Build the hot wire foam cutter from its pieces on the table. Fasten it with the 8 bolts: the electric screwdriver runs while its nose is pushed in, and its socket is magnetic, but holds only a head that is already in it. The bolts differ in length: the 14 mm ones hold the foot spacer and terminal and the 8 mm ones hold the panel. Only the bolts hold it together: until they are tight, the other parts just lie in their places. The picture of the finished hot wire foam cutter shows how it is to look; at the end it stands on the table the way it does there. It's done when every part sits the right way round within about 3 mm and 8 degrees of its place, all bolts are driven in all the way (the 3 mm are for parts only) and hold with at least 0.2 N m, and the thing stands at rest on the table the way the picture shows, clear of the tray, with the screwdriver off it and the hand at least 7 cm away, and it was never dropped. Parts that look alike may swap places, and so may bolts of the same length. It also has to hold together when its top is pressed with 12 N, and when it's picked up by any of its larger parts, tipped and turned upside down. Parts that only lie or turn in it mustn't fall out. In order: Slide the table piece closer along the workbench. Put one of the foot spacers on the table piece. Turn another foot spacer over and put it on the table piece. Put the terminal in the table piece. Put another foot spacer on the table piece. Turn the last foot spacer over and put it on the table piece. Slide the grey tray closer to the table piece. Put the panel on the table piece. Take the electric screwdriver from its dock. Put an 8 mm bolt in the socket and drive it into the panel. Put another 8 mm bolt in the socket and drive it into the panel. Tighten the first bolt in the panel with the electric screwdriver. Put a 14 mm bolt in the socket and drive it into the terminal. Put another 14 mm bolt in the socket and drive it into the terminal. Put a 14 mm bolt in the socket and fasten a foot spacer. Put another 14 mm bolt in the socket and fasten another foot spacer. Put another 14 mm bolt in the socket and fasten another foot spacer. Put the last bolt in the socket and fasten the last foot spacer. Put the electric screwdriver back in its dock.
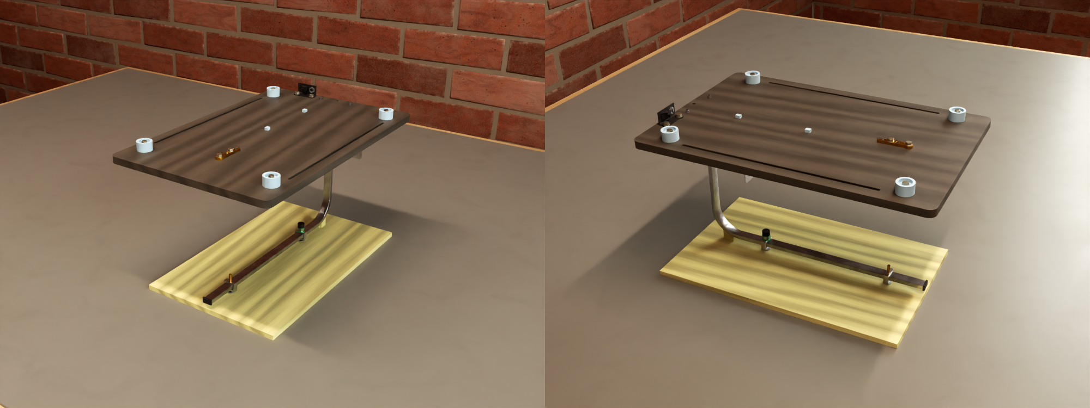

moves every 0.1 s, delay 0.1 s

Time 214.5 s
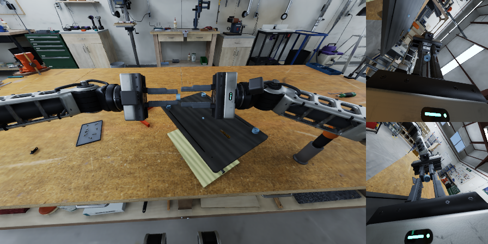C542 R498540319400501499499413550028e612544279 L496540318600500503498413550016e384532274 E498542

hold
hold
R500499500500500500473
hold
R500500500
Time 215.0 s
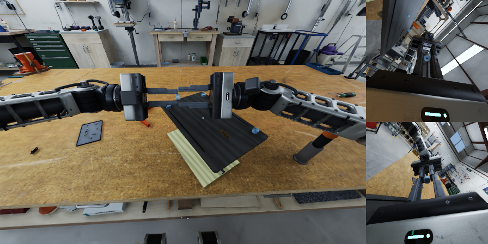C542 R497540319400501499499413550017e612544279 L496540318600500503498413550016e384532274 E498542

L500500500
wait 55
L500500500500500500514
hold
hold
hold
hold
R502500500 L497500500
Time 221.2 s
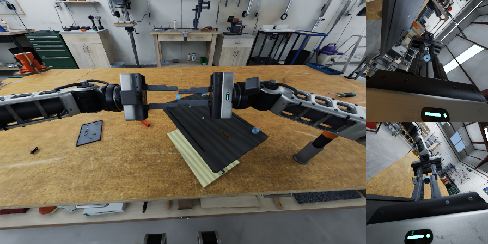C542 R497540319400501499499413550017e612544279 L496540318600500503498413550030e384532274 E498542

R504500500 L492500500
R507500499501500499500 L484501500501500501500
R510501499 L477502500502500501500
R512503496504499494500 L471505502509500505500
R512506491509499486500 L468512504520500510500
